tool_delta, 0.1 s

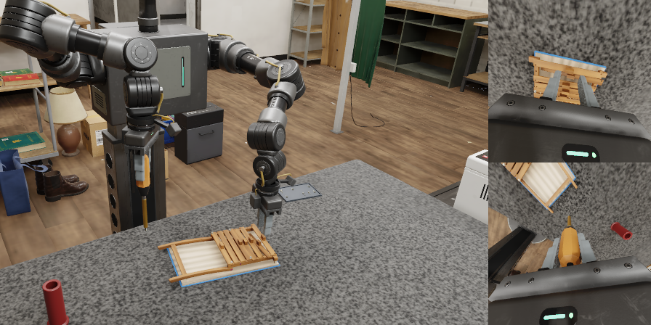R -224 527 988, -3 100 0, -13 0 -99, 31. L 96 752 1103, -1 100 0, 36 0 -93, 34. Base. Camera 829, 2 44 90, 100 -5 0

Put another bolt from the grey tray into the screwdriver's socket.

R504498499500500499469 L504497499500501499500 B500500500
